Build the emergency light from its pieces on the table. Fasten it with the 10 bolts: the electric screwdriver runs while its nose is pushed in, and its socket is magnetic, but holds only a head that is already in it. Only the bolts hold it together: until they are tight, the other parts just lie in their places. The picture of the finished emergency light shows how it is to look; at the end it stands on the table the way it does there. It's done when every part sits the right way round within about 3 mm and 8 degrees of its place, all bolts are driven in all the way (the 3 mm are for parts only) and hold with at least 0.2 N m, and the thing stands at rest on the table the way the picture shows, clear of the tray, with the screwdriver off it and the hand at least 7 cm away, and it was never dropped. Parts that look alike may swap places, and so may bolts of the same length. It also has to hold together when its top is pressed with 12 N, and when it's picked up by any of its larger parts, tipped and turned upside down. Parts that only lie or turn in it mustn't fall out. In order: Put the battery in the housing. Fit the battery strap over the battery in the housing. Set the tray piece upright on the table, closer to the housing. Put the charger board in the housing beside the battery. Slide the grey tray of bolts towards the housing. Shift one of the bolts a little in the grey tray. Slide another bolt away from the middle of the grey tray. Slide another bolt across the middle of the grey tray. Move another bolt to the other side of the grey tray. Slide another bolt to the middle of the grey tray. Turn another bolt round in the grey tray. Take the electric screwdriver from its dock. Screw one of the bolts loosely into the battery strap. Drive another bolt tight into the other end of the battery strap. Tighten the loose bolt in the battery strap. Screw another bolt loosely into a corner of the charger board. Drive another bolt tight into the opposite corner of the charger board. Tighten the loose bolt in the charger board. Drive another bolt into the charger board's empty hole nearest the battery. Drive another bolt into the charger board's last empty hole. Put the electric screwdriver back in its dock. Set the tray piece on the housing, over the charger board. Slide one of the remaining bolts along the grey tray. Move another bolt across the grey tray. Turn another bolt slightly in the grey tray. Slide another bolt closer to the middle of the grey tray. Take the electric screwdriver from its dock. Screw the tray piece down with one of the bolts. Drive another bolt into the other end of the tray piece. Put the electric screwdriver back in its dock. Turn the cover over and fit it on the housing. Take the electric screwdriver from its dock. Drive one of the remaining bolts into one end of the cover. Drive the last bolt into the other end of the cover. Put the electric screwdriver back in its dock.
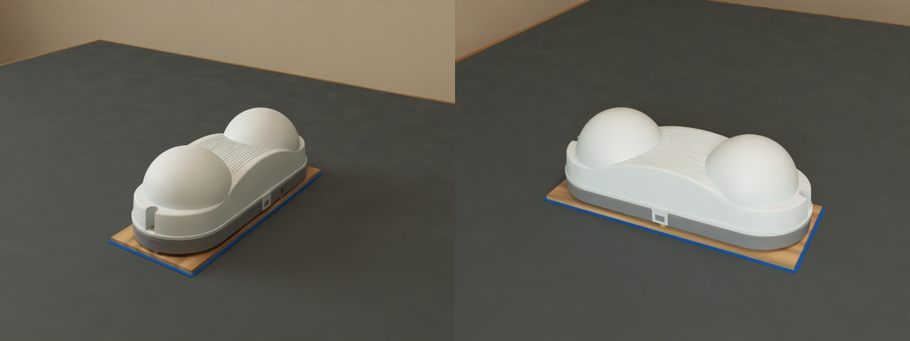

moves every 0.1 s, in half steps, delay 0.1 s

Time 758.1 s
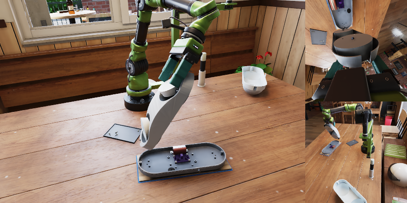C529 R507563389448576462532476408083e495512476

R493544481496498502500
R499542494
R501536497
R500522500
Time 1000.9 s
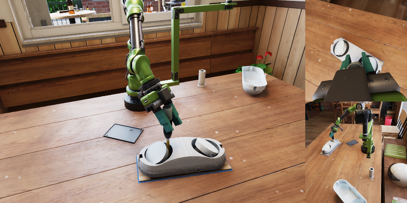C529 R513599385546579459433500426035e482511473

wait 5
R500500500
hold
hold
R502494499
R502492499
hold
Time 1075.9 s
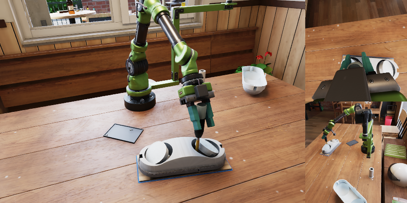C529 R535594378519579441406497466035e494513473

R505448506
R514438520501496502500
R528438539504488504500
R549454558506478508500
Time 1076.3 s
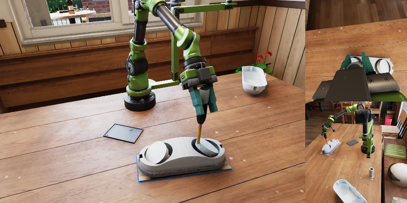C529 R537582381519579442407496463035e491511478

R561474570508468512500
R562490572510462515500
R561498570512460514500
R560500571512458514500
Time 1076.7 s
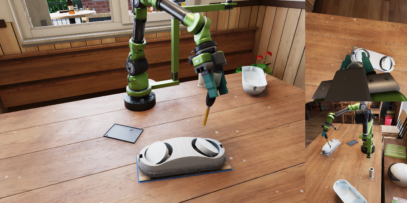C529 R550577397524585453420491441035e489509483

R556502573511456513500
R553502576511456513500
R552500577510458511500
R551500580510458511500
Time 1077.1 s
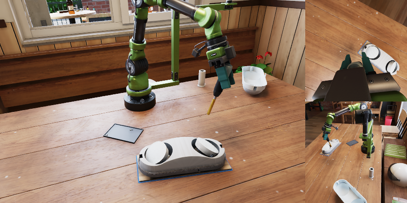C529 R563577413528591469445489417035e491509483

R549500581511456508500
R547500582511456508500
R544500583510456506500
R541496587509456504500
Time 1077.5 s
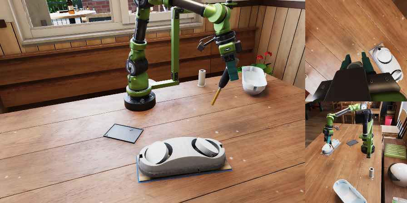C529 R573577431530594486476494403035e493510483

R536494587509456504500
R532494587511456504500
R528494589511454504500
R520494590510454502500
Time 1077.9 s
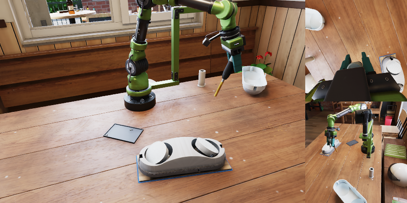C529 R581576451529596504510501401035e495510483

R514492591512456501500
R510490591512456501500
R504490589511456499500e506500513
R499490588512456496500
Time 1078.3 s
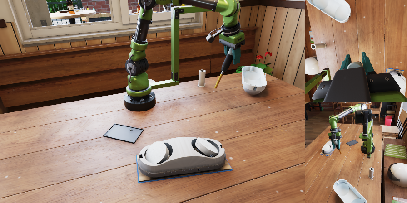C529 R584575471524595521543508410035e497511484

R494490588512456496500
R491490585512456496500
R488490584513458496500
R485488581515458495500
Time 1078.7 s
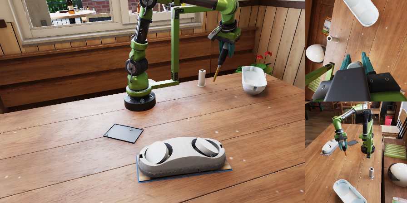C529 R582573490518591536571514431035e497510486

R483486578515456495500
R481486574515456495500
R482486571516458492500
R483488569516460492500
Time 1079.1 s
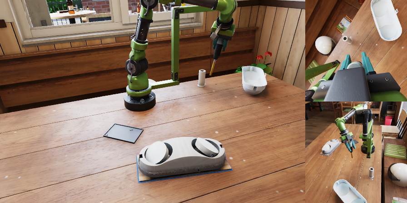C529 R578570508507586551590516460035e497510487

R482488567516460492500
R482486563518458491500
R483486560520460490500
R484488557521460489500
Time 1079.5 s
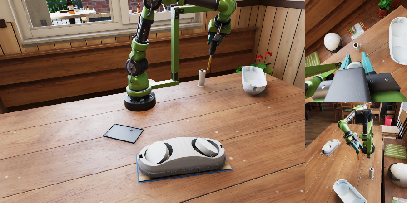C529 R574567522495578563599513492035e500511486

R485494559521462489500
R486500563520464490500
R489512563518470491500
R493528562513478494500
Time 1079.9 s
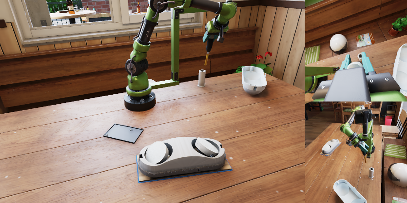C529 R571567536481568571597504522035e505513484

R494544552507488496500
R495554531
R495556518497500499500
R495552513492500497500
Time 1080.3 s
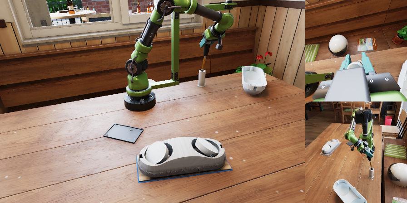C529 R570577545477565572595500530035e511516484

R495548516488500495500
R495548518484500495500
R495550518482502495500
R495550516484502495500
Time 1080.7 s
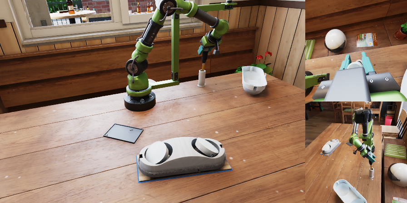C529 R569589549479573565595500530035e513517485

R495546513487500495500
R498538510490500498500
R498528505495500498500
hold
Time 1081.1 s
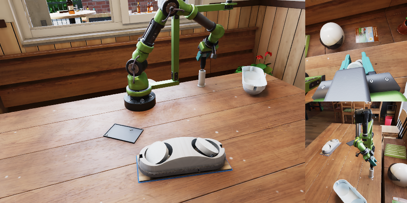C529 R568599552481579559595500530035e516518488

R500502500
hold
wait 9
R500508500
R500516500
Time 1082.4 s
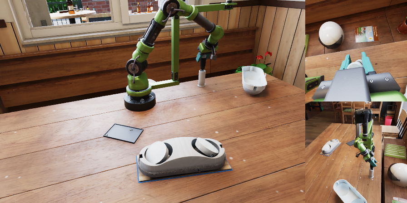C529 R568600552482579559595500530035e516518488

R500516500
R500510500
R500508500
R500506500
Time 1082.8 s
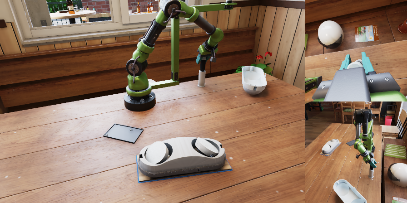C529 R568603552482579559595500530035e518519488

hold
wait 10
R500500500500500500520
hold
hold
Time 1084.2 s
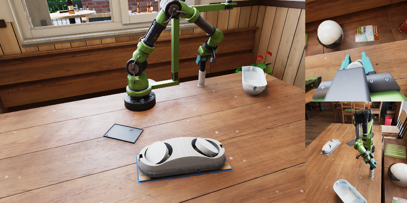C529 R568604552482579559595500530035e518519488

hold
hold
hold
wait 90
R503492492
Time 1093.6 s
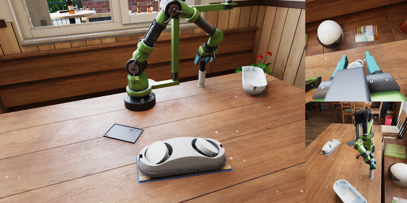C529 R568604552482579559595500530055e518519488

R505472479
R510452466
R515438454
R526438445503506501500
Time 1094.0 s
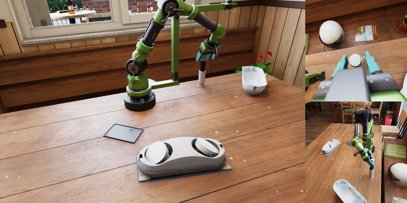C529 R569598548482579559595500530055e515518487

R542454437511518504500
R560478437518532505460
R574506443525542505460
R582524450528548506460
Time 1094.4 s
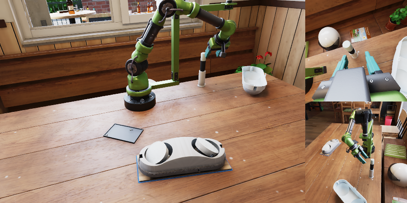C529 R580588533492572568599500512055e513518482

R590526457526550507500
R594524465524550508460
R596522473523552506461
R600520477521554507500
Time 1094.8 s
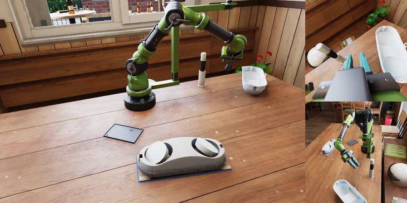C529 R598593525512559580598506481025e521525473

R602516481520554508500
R600516486520554508500
R598520487518554509500
R594524487515552508500
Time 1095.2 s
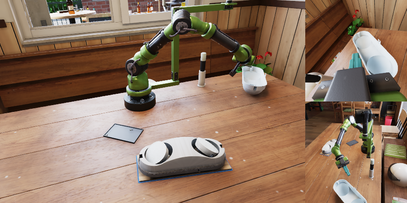C529 R622597521544548576579520442000e528533470

R584528490514546506500
R568534493512538505500
R548542498507526505500
R530546501504516503500e523532502
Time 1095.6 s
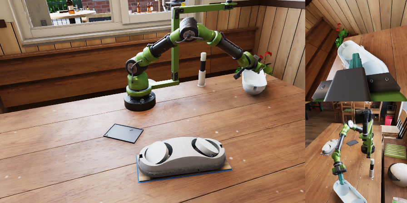C529 R639604518564544563556530423000e535540470

R511544504
R501532502
R498516501
hold
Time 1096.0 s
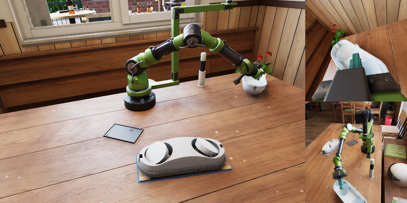C529 R642613518566544561552531421000e539546469

hold
hold
hold
hold
R500500500
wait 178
R500492500504500503522
R500472500508502507500
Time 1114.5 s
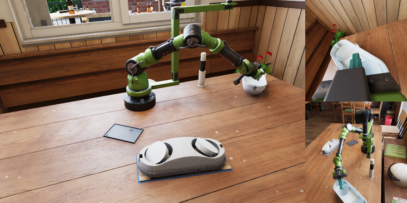C529 R642613518566544561552532421000e539547469

R498462501515506517500
R490472503527512531500
R485486505534514541500
R482496504534516546500
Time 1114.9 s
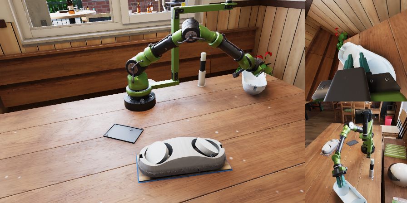C529 R640606519562545564540552424022e538542473

R482500504533518548500
R483500506533520548500
R483502506529520550500e501496511
R482506504528522551500e501500502
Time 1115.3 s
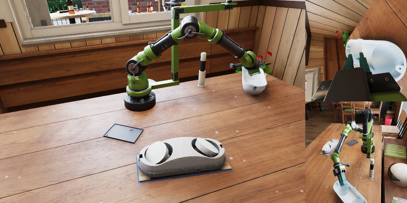C529 R636606520554550568505578438022e537539478

R482506504526524552500e501500502
R482504504523524551500e500498504
R485506505520526553500e500498504
R483506506517528552500e499498503
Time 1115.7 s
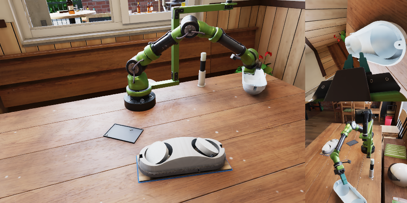C529 R632607521545557569463582456022e537539479

R483506506516530550500e498496505
R484506504514532551500e498496505
R485508505511534550500e499498503
R484508508509536549500e499498503
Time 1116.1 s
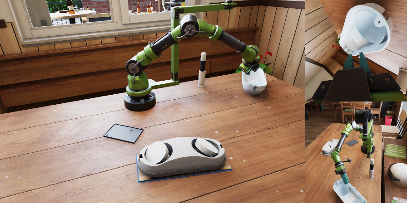C529 R629609522536566566426563477022e537538480

R486508507509538549500e500498504
R486510507508540547500e501498506
R487512509504542545500e502498508
R489512510502544544500e503500510
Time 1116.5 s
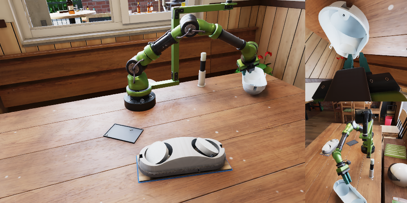C529 R625611524529574560406533505022e537538481

R493516512502540539500e505504511
R497524517501530529500e512512510
R502526517499520516500
hold
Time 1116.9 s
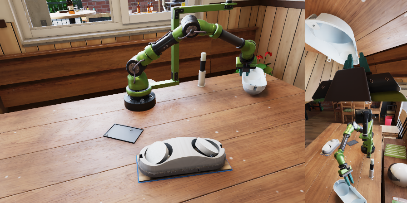C529 R624615527524581553405508531022e539539483

hold
R500500500500500500500
R500500500
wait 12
R502506504e503508492
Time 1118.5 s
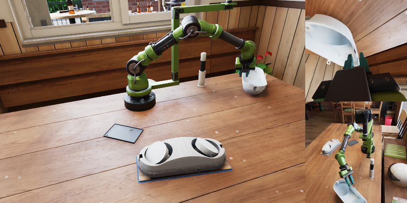C529 R624616527524581553406507533022e539540485

R504512507
R504514507
R504514509e508514494
R504514507
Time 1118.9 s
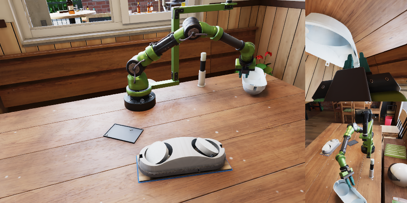C529 R625619529524582553406507532022e541542484

R504514507
hold
hold
hold
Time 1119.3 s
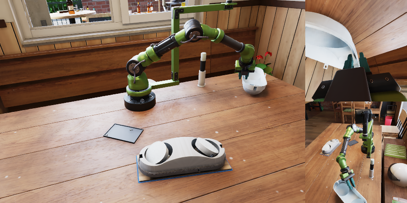C529 R625621530524582553406507532022e542544483

R500500500500500500478
hold
hold
hold
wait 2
